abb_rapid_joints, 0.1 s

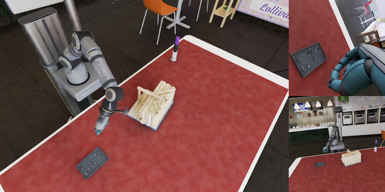R joints -14 36 -28 81 -24 66 75, 514 -155 191, -23 -3 -97, 20 -98 -2, 0, tips 16 34 90, 16 46 91, 5 36 58. Torso joints 516. Base. Camera 915 -301 946, -41 46 -79, 74 67 1
MoveAbsJ [-14.0,36.1,-28.0,81.4,-24.0,65.6,74.8], vmax, fine, tool0;
g_MoveTo 0.0;
Set_thumb [15.9,34.4,89.9];
Set_index [15.8,45.6,90.5];
Set_middle [5.3,36.4,58.1];
Set_torso [515.7];
Set_base [0.0,0.0,0.0];

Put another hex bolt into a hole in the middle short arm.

MoveAbsJ [-14.0,36.2,-27.9,81.3,-24.0,65.6,74.8], vmax, fine, tool0;
g_MoveTo 0.2;
Set_thumb [16.4,34.8,89.7];
Set_index [15.9,45.1,89.9];
Set_middle [5.3,36.6,57.5];
Set_base [18.1,25.4,0.0];
